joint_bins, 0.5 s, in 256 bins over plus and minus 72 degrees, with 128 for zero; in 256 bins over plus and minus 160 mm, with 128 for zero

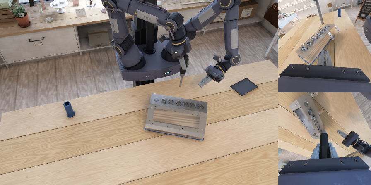R joints -35 20 6 88 -16 64 -2, 441 29 339, 26 27 -93, -72 70 0, 28. L joints 17 28 -10 116 58 61 15, 420 163 141, 22 -86 -46, -95 -8 -31, 2. Torso joints 456. Base. Camera 1204 -411 1092, -64 17 -75, 27 96 -1

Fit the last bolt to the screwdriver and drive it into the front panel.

128 128 128 128 128 128 128 0 124 144 144 137 164 130 133 0 128 128 128 128
